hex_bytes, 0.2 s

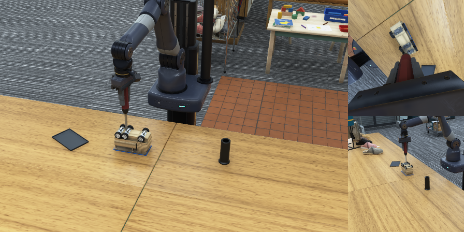R -196 890 1560, -1 100 1, -47 0 -88, 29. Base. Camera 1120, 0 53 85, 100 -1 0

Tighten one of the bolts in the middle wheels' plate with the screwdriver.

8027FE7FA800800800FFC800800800
